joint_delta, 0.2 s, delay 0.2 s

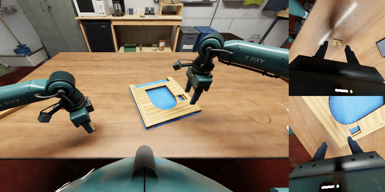R joints 96 47 -90 105 -85 93 -32, 451 -200 112, 0 0 -100, 100 0 0, 66. L joints 78 63 -83 128 -96 91 6, 351 233 42, 0 0 -100, 85 52 0, 55. Torso joints 265. Base. Head 0 44. Camera 111 0 437, 72 0 -69, 0 -100 0

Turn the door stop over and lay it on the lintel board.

L500500500500500500500501 B500500500
